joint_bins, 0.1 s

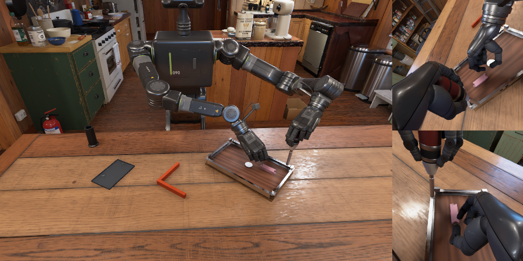R joints 77 -16 -94 59 49 -45 76, 478 305 58, -15 39 -91, 93 36 0, 4, tips 17 33 106, 18 61 108, 6 43 74, -10 40 66, -21 39 59. L joints 48 58 -21 80 91 -86 -45, 503 409 154, -3 -5 -100, -62 79 -2, 27, tips 15 -25 124, 23 -66 125, 6 -68 125, -10 -43 56, -22 -41 51. Torso joints 252. Base. Camera 1194 1 658, -84 5 -54, 5 100 0

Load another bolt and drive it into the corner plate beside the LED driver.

128 128 128 128 128 128 128 12 128 128 128 128 128 128 128 128 128 128 128 128 128 128 128 122 131 133 130 133 132 126 31 128 128 128 128 128 128 128 128 128 128 128 128 128 128 128 128 128 128 128
